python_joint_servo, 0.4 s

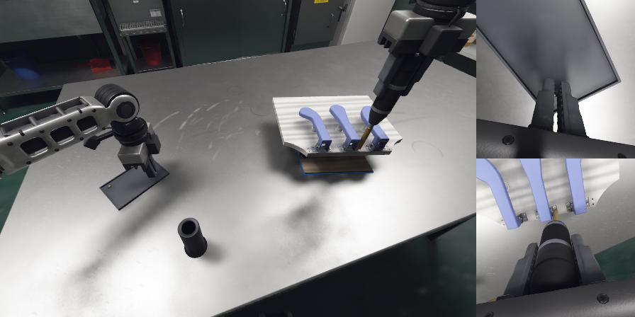R joints 108 57 -94 89 100 -101 35, 468 -325 1009, 0 0 -100, -3 -100 0, 37. L joints 65 39 -75 86 72 -87 -45, 489 198 778, 0 -2 -100, 100 0 0, 6. Torso joints 350. Base. Head -4 48. Camera 119 -6 1221, 67 -5 -74, -7 -100 0
right.servo_j([1.884, 0.995, -1.634, 1.555, 1.740, -1.770, 0.603])
right.gripper.move(0.037)
left.servo_j([1.138, 0.675, -1.314, 1.503, 1.254, -1.514, -0.779])
left.gripper.move(0.006)
torso.move(0.350)
base.move(0.000, 0.000, 0.000)
head.move(-0.071, 0.838)

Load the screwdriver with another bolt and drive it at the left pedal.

right.servo_j([1.887, 0.995, -1.633, 1.559, 1.737, -1.771, 0.608])
right.gripper.move(0.027)
left.servo_j([1.129, 0.698, -1.310, 1.498, 1.257, -1.504, -0.807])
left.gripper.move(0.000)
head.move(-0.073, 0.838)
